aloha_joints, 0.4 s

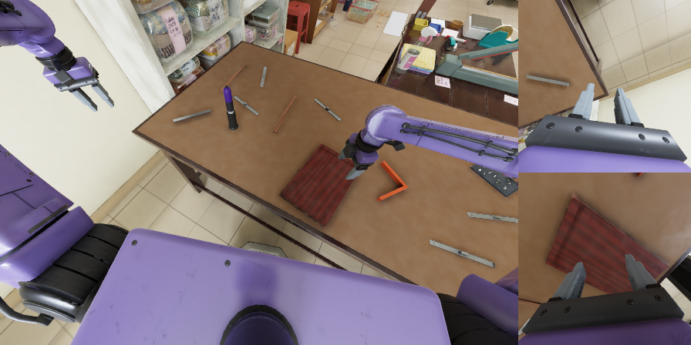R joints 118 50 51 109 -55 -81 -32, 480 -230 113, 0 0 -100, -96 -28 0, 72. L joints 155 35 -22 73 4 -82 30, 468 589 257, 0 0 -100, -58 81 0, 38. Torso joints 704. Base. Camera 114 14 641, 47 9 -88, 19 -98 0
[2.703, 0.608, -0.384, 1.278, 0.068, -1.438, 0.520, 0.41, 2.056, 0.880, 0.885, 1.904, -0.963, -1.417, -0.567, 0.77, 0.704, 0.000, 0.000, 0.000]

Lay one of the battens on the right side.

[2.589, 0.551, -0.269, 1.210, 0.107, -1.462, 0.534, 0.41, 2.123, 1.013, 0.820, 1.983, -0.999, -1.441, -0.530, 0.77, 0.704, 0.000, 0.000, -0.126]
